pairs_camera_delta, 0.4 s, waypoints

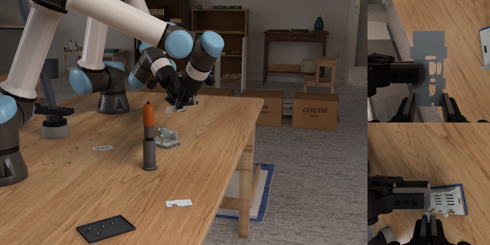R -13 -68 1610, -36 62 70, 45 77 -45, 2. L -3 -72 1661, 46 76 -46, -35 63 70, 33. Camera 524, 0 -96 -27

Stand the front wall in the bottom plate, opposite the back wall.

R: position x=+0 y=+0 z=+0 rotation rx=+0.1 ry=+0.0 rz=+0.0 grip=-2 | L: position x=+0 y=+0 z=+0 rotation rx=-0.1 ry=+0.0 rz=-0.1 grip=+24
